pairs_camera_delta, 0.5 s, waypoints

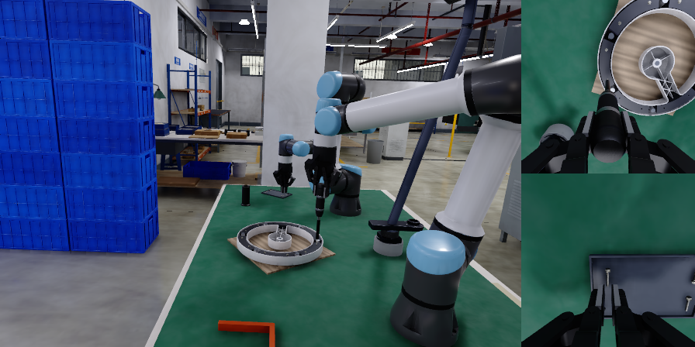R 128 83 1848, -3 97 24, -80 -17 58, 8. L 203 54 1128, -4 97 24, -76 -19 63, 29. Camera 542, 3 -97 -23

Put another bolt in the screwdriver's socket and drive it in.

R: position x=-3 y=+11 z=-2 rotation rx=+0.0 ry=+0.1 rz=+0.0 grip=+1 | L: position x=+0 y=+2 z=+1 grip=-29
